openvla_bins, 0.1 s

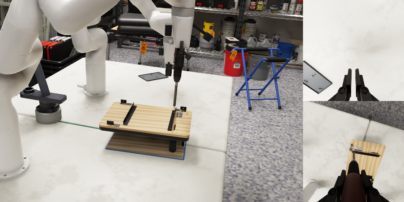R 96 -148 1109, -5 91 41, 0 41 -91, 34. L 88 -154 1609, -5 91 40, -12 40 -91, 8. Camera 610, 5 -91 -40

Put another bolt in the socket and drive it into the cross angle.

128 128 128 128 128 128 0 125 125 137 130 101 119 26
